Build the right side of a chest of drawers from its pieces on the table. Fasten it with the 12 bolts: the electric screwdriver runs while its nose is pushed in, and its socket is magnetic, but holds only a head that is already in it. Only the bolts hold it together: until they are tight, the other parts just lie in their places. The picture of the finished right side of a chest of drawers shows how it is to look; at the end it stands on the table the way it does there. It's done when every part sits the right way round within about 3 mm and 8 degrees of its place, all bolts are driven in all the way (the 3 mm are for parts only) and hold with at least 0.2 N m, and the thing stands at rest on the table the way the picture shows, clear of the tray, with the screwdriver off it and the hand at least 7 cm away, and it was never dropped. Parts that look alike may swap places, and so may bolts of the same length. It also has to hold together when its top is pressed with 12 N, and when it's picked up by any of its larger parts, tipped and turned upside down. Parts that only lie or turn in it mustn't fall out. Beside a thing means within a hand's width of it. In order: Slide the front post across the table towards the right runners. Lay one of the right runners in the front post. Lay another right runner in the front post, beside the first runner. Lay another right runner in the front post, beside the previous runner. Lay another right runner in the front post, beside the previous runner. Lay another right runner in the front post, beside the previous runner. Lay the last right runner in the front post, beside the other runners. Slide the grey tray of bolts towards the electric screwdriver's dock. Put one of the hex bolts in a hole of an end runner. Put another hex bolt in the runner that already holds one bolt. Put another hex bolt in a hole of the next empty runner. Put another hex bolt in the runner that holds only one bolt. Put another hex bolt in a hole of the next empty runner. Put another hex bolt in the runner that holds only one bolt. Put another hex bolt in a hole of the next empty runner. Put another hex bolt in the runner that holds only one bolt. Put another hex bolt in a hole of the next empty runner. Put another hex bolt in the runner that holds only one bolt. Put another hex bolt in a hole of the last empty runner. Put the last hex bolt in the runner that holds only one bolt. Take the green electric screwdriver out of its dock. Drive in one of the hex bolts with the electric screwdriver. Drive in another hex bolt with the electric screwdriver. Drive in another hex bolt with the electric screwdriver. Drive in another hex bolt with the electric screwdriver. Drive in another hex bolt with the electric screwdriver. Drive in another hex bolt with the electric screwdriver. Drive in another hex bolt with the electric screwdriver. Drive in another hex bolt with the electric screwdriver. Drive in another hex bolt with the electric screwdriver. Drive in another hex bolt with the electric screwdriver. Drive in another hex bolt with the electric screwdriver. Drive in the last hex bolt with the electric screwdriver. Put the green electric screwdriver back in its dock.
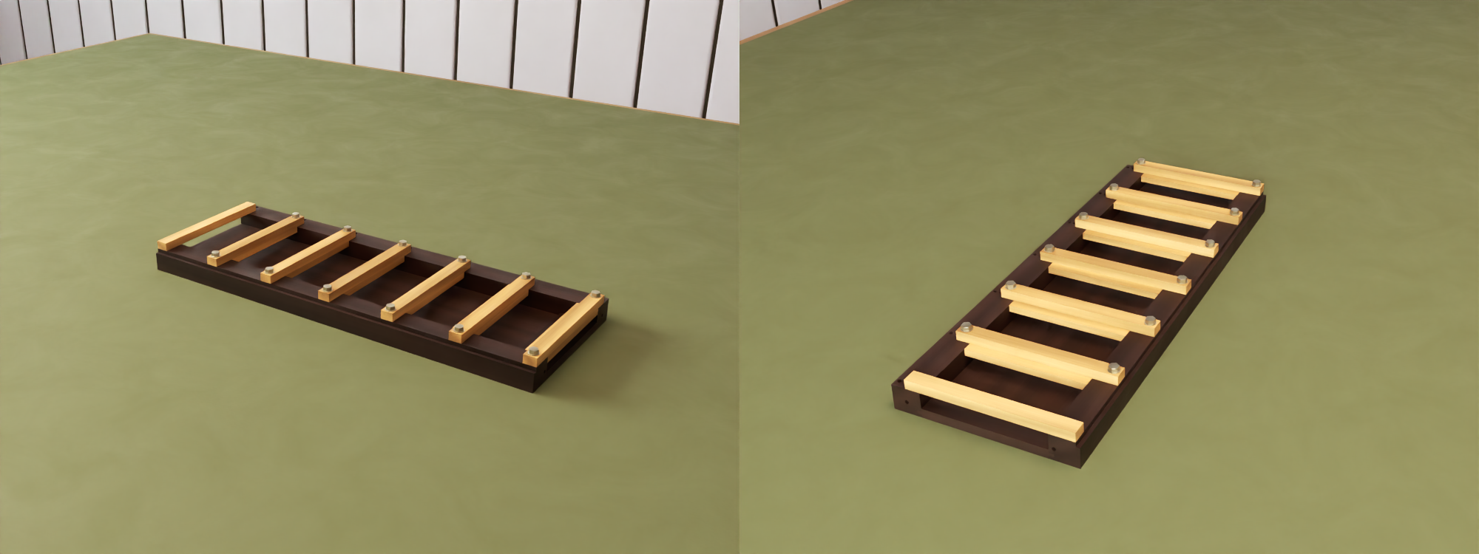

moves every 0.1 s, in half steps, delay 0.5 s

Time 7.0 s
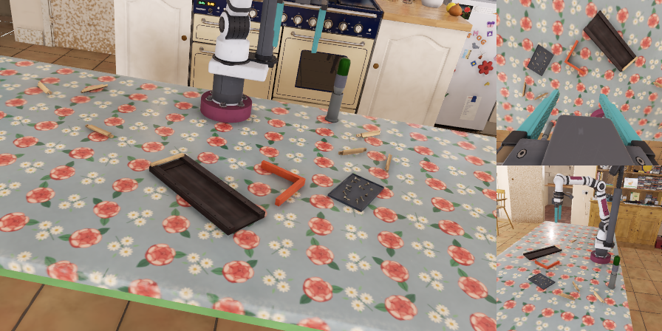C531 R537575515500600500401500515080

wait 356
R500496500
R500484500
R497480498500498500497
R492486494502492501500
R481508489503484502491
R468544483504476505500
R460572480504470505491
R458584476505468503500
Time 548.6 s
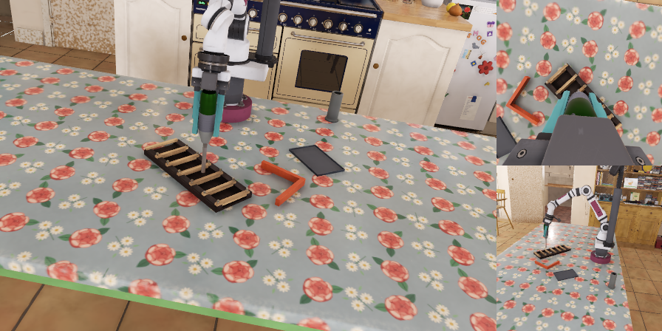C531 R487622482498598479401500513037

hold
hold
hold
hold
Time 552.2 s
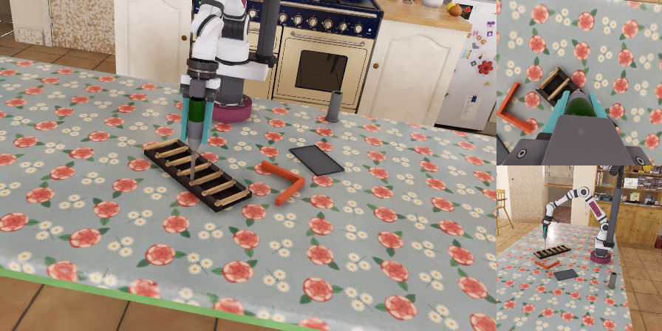C531 R484625481497598479401500515037

R500502500
hold
R500504500
hold
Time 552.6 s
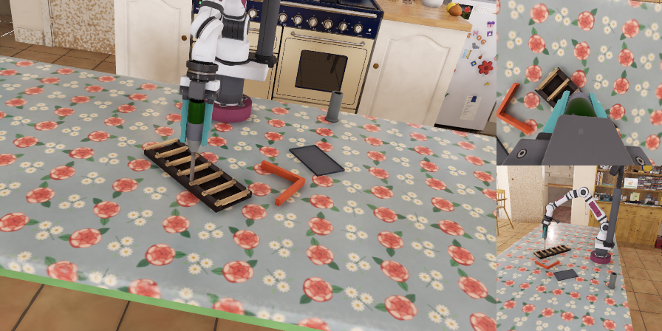C531 R484626481497598479401500515037

R500504500
R500506500
hold
R500506500
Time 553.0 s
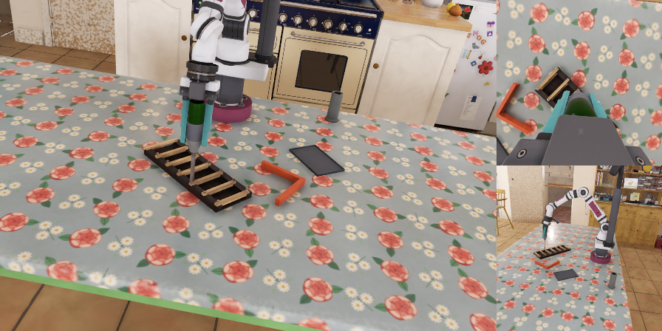C531 R484626481497598479401500515037

hold
R500506500497500501500
hold
hold
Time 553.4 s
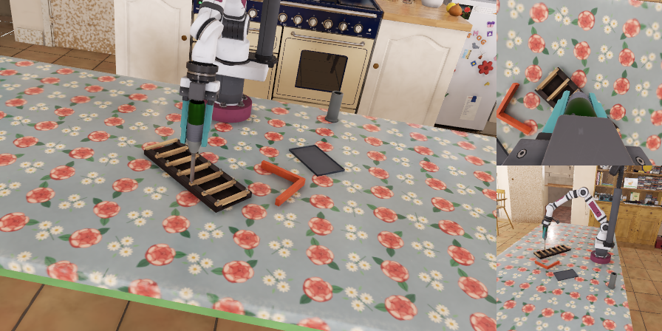C531 R484627481497598479401500515037

hold
hold
hold
hold
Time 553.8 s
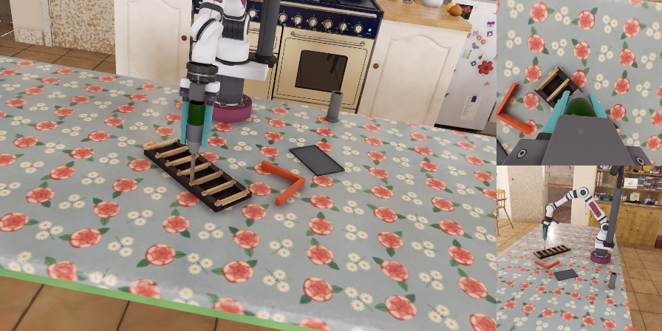C531 R484627481497598478401500515037

hold
hold
hold
hold
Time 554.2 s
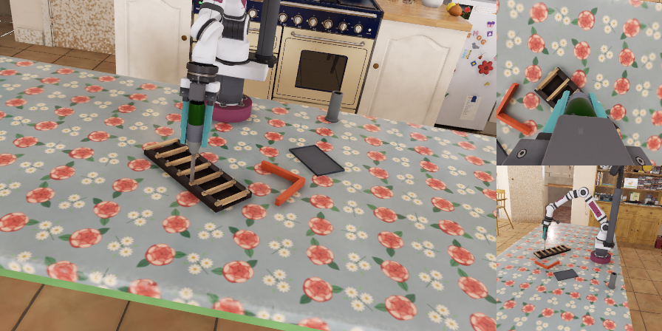C531 R484627481497598478401500515037

hold
hold
hold
hold
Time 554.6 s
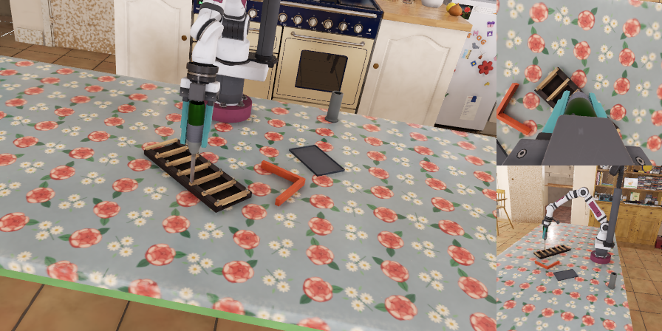C531 R484627481497598478401500515037

hold
hold
hold
hold
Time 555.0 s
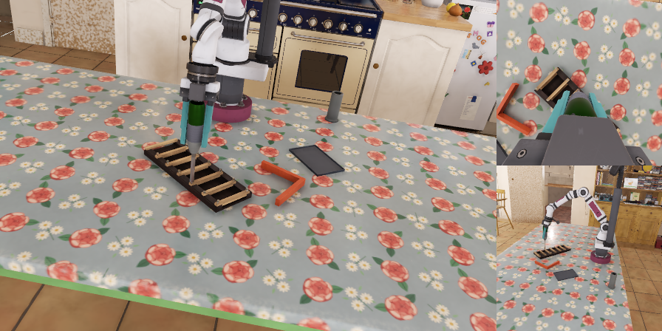C531 R484627481497598478401500515037

hold
hold
hold
hold
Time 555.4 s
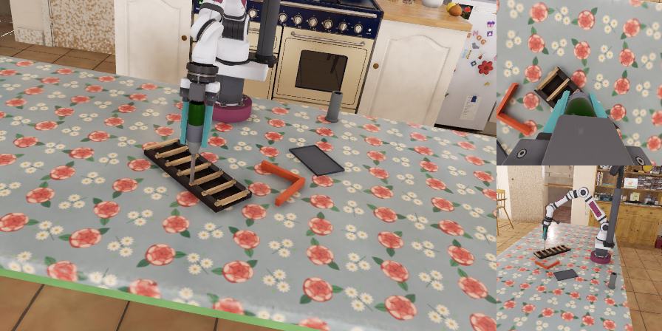C531 R484627481497598478401500515037

R500504500
R500506500
R498506499500500500500
hold
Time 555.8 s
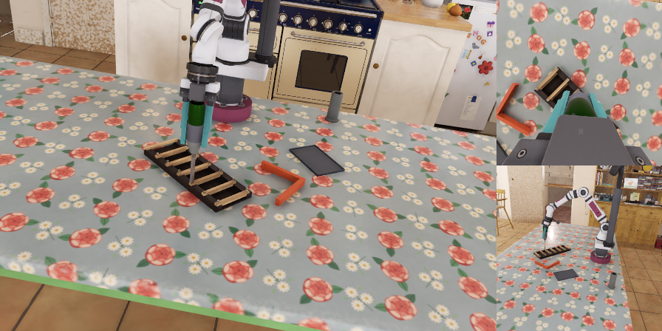C531 R484627481497598478401500515037

R500506500
hold
hold
hold
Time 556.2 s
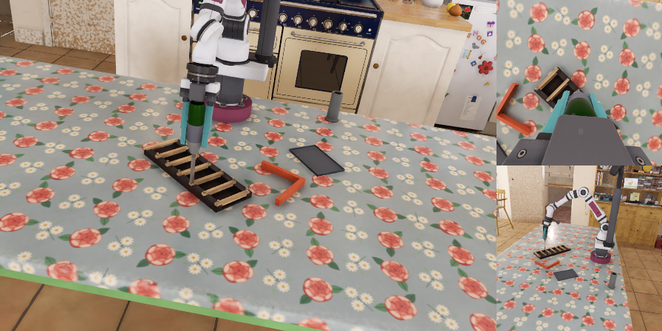C531 R484628481497598478401500515037

hold
R500506500
hold
hold
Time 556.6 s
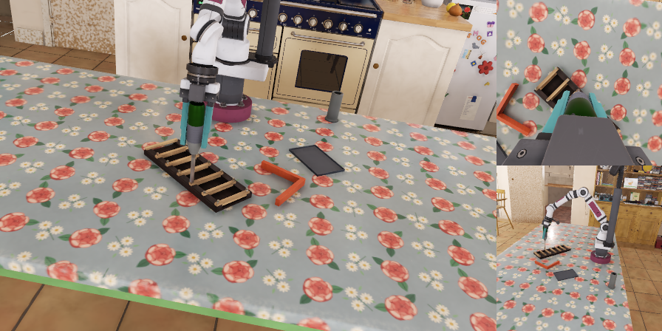C531 R484628481497598478401500515037

hold
R500506500
hold
hold
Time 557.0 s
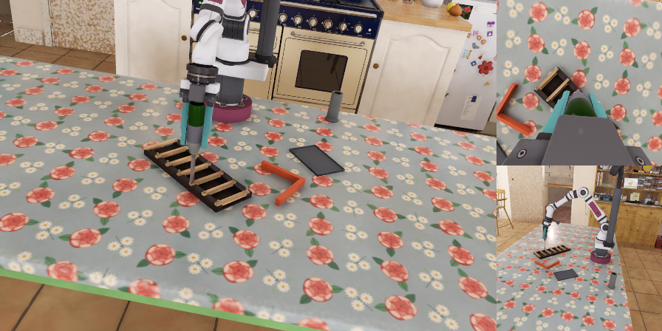C531 R484628481497598478401500515037

R500506500
hold
hold
R500506500
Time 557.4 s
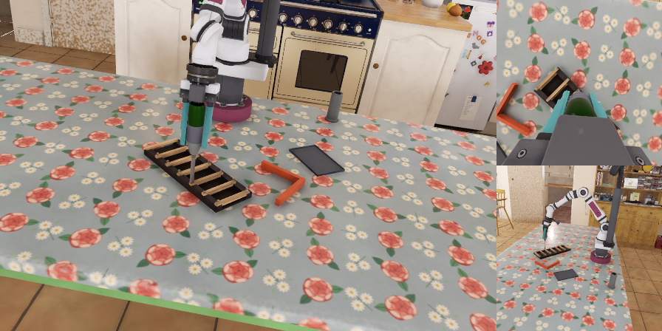C531 R484628481497598478401500515037

hold
hold
R500506500
hold
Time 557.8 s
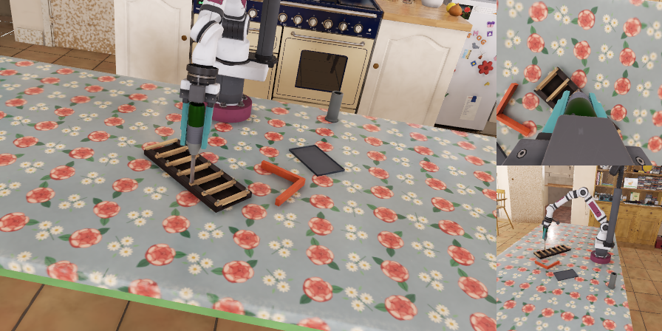C531 R484628481496598478401500515037

R500506500
hold
hold
hold
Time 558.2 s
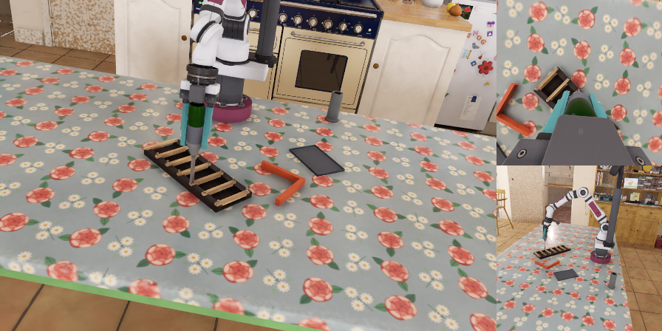C531 R484628481496598478401500515037

hold
hold
hold
hold
